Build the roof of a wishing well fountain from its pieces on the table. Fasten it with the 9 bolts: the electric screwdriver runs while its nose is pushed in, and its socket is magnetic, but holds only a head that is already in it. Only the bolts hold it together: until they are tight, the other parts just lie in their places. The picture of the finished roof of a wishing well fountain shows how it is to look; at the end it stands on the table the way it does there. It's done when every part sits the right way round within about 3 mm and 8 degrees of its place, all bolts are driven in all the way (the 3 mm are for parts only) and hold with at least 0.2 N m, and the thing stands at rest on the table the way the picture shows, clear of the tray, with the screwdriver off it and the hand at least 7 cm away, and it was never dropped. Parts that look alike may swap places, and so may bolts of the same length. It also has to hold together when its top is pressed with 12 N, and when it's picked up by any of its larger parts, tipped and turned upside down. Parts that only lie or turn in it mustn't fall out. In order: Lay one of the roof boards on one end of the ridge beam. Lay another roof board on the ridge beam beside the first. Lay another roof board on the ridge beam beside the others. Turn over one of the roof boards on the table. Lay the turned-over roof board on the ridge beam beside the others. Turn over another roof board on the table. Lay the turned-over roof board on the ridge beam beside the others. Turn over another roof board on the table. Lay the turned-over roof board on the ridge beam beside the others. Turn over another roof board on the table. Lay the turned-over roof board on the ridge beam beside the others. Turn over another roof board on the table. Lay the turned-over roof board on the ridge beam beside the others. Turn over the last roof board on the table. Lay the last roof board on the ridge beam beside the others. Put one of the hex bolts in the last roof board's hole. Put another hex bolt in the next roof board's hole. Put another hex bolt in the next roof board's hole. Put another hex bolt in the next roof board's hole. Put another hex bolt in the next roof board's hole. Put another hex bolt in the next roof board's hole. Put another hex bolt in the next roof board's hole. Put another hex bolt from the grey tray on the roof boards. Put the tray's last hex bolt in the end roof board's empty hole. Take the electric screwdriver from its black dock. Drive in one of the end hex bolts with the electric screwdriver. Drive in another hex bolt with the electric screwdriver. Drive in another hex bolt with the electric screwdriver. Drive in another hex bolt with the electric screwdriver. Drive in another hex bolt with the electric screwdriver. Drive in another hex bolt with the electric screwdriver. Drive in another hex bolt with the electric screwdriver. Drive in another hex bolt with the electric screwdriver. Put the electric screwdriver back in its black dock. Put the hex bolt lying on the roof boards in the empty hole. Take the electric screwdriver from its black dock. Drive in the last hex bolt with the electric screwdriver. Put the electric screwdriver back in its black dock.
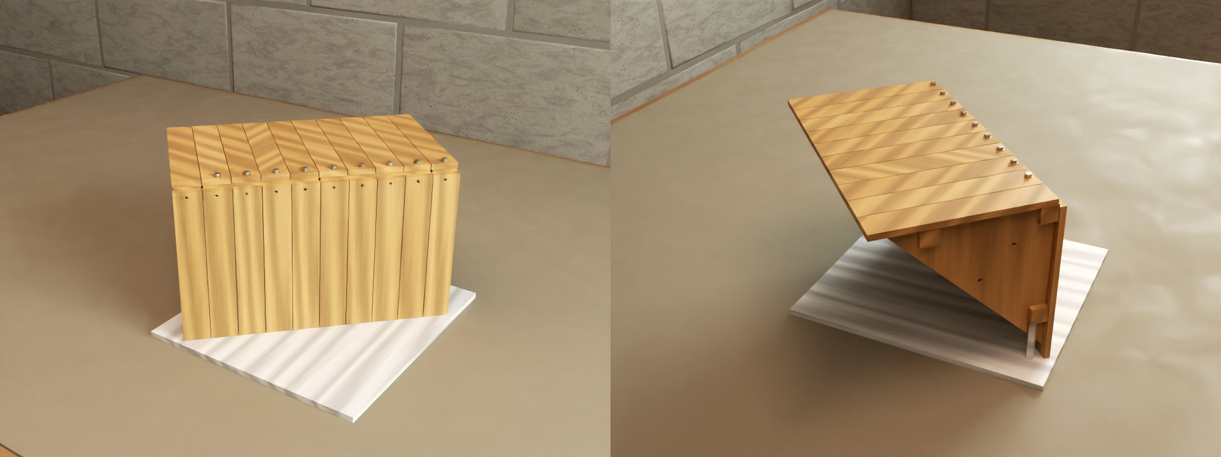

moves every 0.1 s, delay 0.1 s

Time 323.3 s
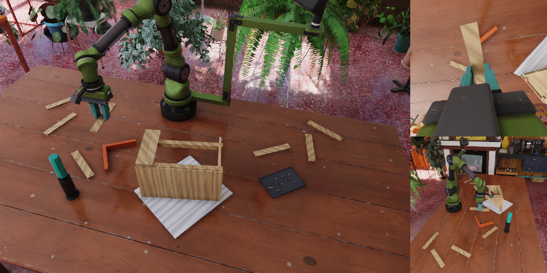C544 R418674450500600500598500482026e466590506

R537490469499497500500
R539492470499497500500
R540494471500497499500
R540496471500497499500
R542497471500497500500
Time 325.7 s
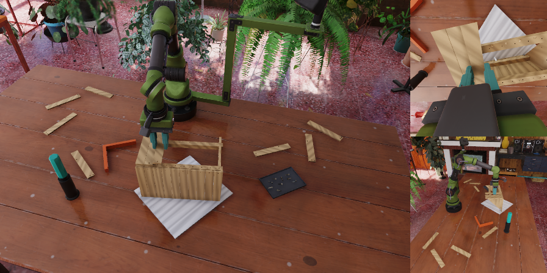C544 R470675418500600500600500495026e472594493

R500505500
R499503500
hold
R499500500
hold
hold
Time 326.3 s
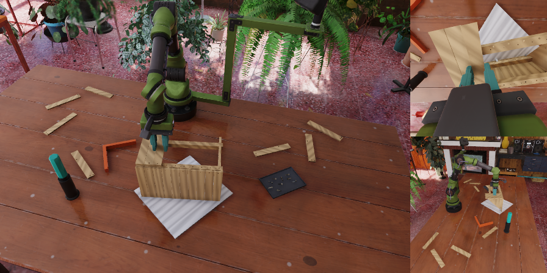C544 R469676418500600500600500495026e472594492

hold
R500500500500500500514
R500500500500500500505
hold
hold
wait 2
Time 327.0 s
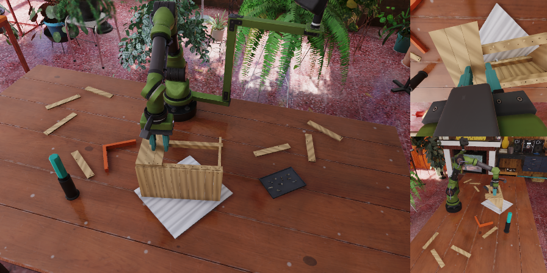C544 R469676418500600500600500495031e472594492

R500498500500500500507
R500492500
R500485500500500500513
R500483500
R500485500
R500491500
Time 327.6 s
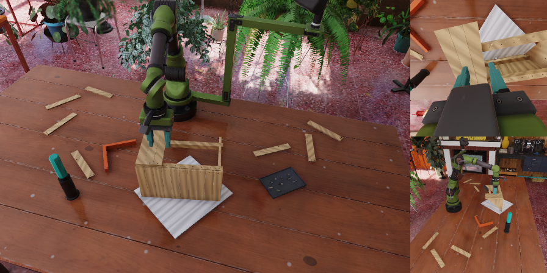C544 R469670418500600500600500495044e472593494

hold
hold
hold
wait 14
R497496502500501500500
R491489505500503500500
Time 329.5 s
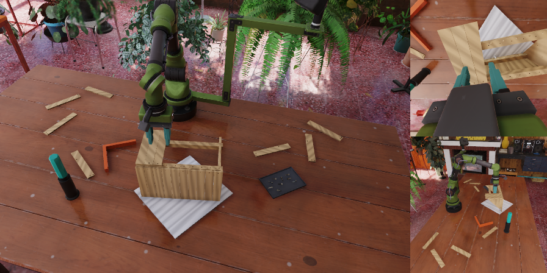C544 R469668418500600500600500494044e472593494

R482488512500507500500
R472496523500511500500
R465504530500514500500
R460508531500516500500
R459510530500516500500
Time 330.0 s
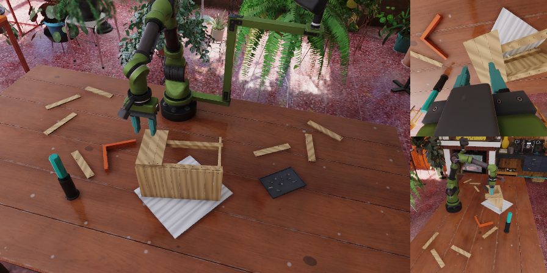C544 R452667429500600499596500473044e471591503

R459512529500516500500
R459512529500516500500
R460511530501516500500
R461510531500516500500
R460511531500516500500
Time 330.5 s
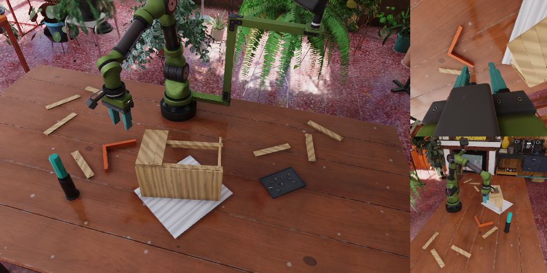C544 R430673444501600499584499446044e468590507

R459511530500516500500
R459512529500515500500
R460513531501516500500
R462513534501516500500
R465512537500516501500
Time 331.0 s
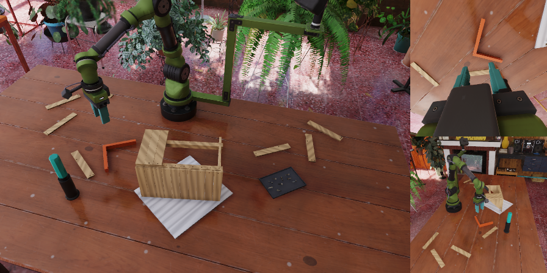C544 R407680460501600499564499423044e462591505

R468511540500517501500
R472511544500517500500
R477512546500517500500
R481512547500516500500
R484511548501516500500
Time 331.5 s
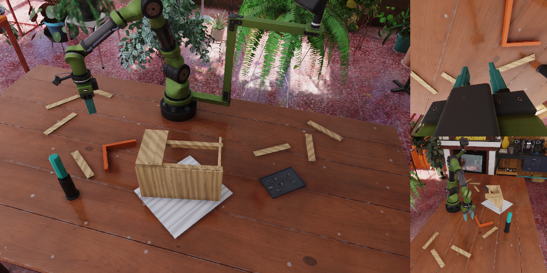C544 R390687486501600499534499406044e456592506

R486510549501516500500
R486510550500516501500
R486510550500516501500e486503508
R488510549500516500500
R488511549501516500500
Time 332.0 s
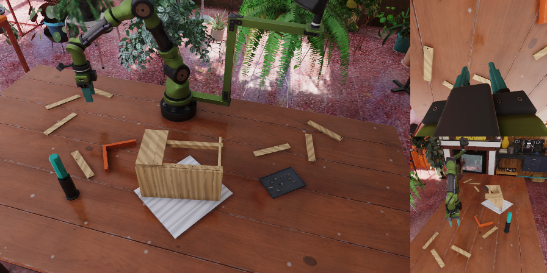C544 R382692510500600499507499400044e449594509

R489511549501516500500
R489511549500515500500
R488511550500515500500e474513504
R487511550500516500500e470517498
R488512548500515500500e468522495
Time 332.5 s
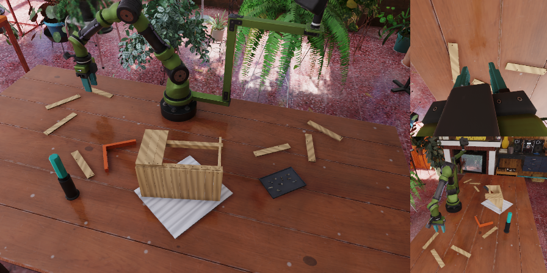C544 R374698536500600499477499403044e435601510

R490514544501514500500e468524496
R491515539501513501500e469525498
R493516530501510501500e474524499
R496518517500505500500e480521497
R499515507
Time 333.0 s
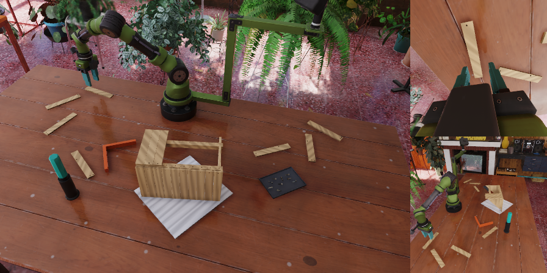C544 R369706554500600499458499409044e420614508

R500508502
hold
hold
hold
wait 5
R501503500500500500495
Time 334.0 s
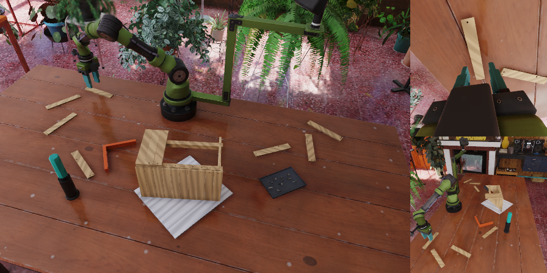C544 R369708555500600499458499409044e419615508

R504514500e494509493
R507523500500500500494e490515490
R506524500501500500504
R503519500
R501510500
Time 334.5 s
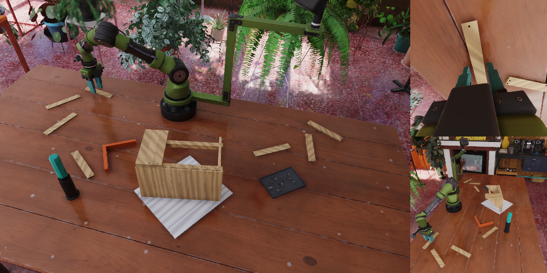C544 R371718555500600500458500409038e415620505

hold
hold
R500500499500500500484
hold
hold
hold
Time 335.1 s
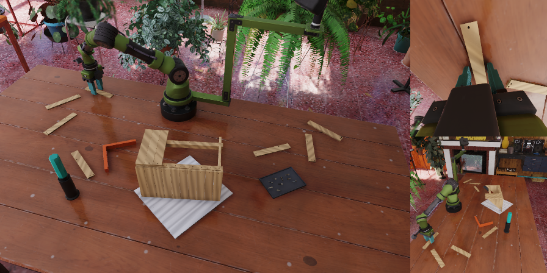C544 R371719555500600500458500409032e415621505

hold
R500500500500500500492
hold
hold
R500500500500500500504
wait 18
R500493501500498500500
R500480501499494500500
R500468498499488500500
